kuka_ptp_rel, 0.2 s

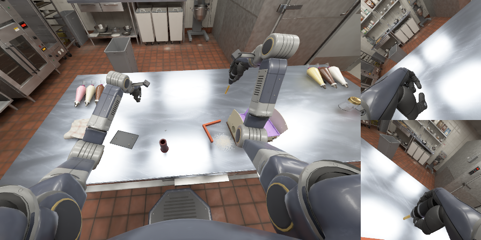R joints 19 57 -5 89 15 -101 -6, 604 -302 331, 14 0 -99, 99 0 14, 28, tips 16 27 124, 22 70 125, 7 69 124, -10 43 56, -22 41 51. L joints 24 53 -43 73 24 -77 19, 653 197 172, 0 0 -100, -100 1 0, 3, tips 17 -34 106, 18 -60 108, 6 -43 74, -10 -40 66, -21 -39 59. Torso joints 583. Base. Camera 109 -5 676, 59 -4 -81, -7 -100 0

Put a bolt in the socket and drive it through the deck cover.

R: PTP_REL {A1 -0.11, A2 0.01, A3 -0.08, A4 0.18, A5 -0.09, A6 -0.13, A7 0.13}
R: GRIP(12.9)
L: PTP_REL {A1 0.17, A2 -0.08, A3 0.04, A4 0.13, A5 0.07, A6 0.00, A7 -0.12}
L: GRIP(3.3)
SET_base({forward -1.8, left -53.8, turn_left 0.05})
